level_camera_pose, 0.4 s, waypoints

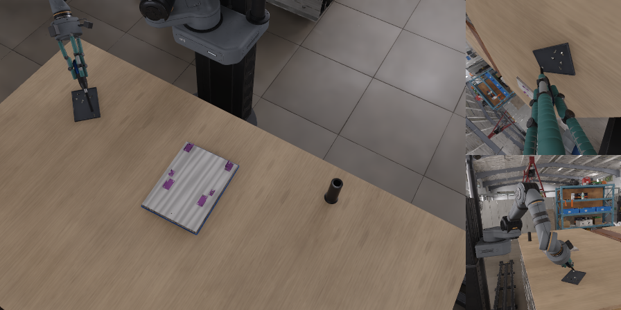R -540 1368 1217, 26 62 -74, -46 75 47, 30. Base. Camera 1475, 1 84 54, 100 -2 0
R365842554526562426454575547030 B500500500

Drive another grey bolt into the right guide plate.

R366850560525540412455585526010
